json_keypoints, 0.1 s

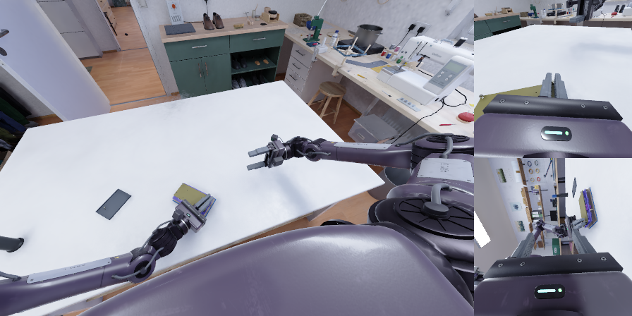R 432 -187 169, 0 100 1, 0 1 -100, 78. L 391 0 54, 55 -80 -23, -84 -53 -15, 6. Base. Camera 124 -25 657, 56 -19 -81, -33 -95 0
{"right": {"points": [432.2, -307.3, 167.9, 432.2, -187.7, 217.6, 432.3, -187.0, 120.0]}, "left": {"points": [324.9, 96.7, 81.6, 379.7, -6.7, 51.9, 401.4, 7.0, 55.8]}, "base": [0.0, 0.0, 0.000]}

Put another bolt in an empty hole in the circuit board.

{"right": {"points": [432.3, -307.5, 167.8, 432.3, -187.9, 217.6, 432.4, -187.1, 120.0]}, "left": {"points": [324.8, 96.4, 79.0, 380.6, -6.3, 49.5, 400.3, 6.0, 53.0]}}
